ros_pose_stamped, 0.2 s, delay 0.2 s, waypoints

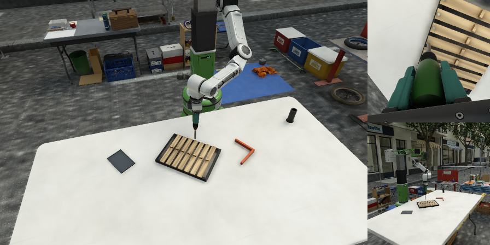R 803 -331 210, -1 -2 -100, 98 -18 0, 37. Base. Camera 1680 -601 1032, -71 16 -68, 25 97 -3
pose: {position: {x: 0.8029, y: -0.3313, z: 0.2096}, orientation: {x: 0.769, y: 0.639, z: -0.008, w: 0.004}}
gripper: {position: 0.0373}
base: {forward: 0.0000, left: 0.0000, turn_left: 0.000}

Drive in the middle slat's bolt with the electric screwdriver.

pose: {position: {x: 0.8039, y: -0.3333, z: 0.2082}, orientation: {x: 0.770, y: 0.639, z: -0.002, w: 0.001}}
gripper: {position: 0.0000}
base: {forward: -0.0001, left: 0.0002, turn_left: 0.000}
